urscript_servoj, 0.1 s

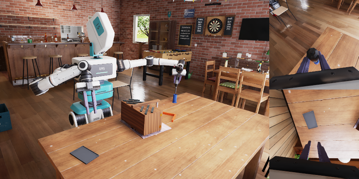R joints 78 54 -55 109 -112 104 -123, 530 -298 1030, 42 -9 -91, 20 98 0, 30. L joints 121 78 -126 52 -115 99 -76, 278 804 985, -40 41 -82, 71 70 0, 34. Torso joints 339. Base. Camera 1385 -744 1457, -72 63 -30, 65 76 4
servoj([1.3568, 0.9365, -0.9609, 1.8980, -1.9577, 1.8099, -2.1481]) # right
rq_move(196) # right
servoj([2.1196, 1.3556, -2.2038, 0.9060, -2.0145, 1.7340, -1.3274]) # left
rq_move(187) # left
set_torso([0.339])
set_base([0.000, 0.000, 0.0000])

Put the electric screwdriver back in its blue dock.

servoj([1.3558, 0.9380, -0.9604, 1.8985, -1.9570, 1.8088, -2.1487]) # right
servoj([2.1209, 1.3561, -2.2029, 0.9085, -2.0169, 1.7361, -1.3262]) # left
rq_move(207) # left
set_base([0.000, 0.000, -0.0002])
